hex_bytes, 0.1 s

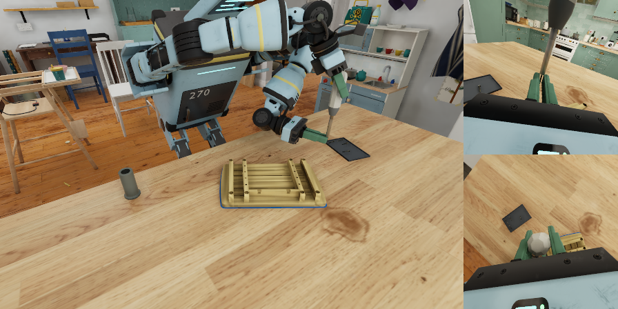R 305 225 665, 51 86 -5, -9 0 -100, 30. L 286 381 671, 84 7 -53, -53 0 -85, 7. Base. Camera 506, -1 55 84, 100 1 0

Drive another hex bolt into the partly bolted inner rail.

800800800800800800FFD800800800800800800E90800800800
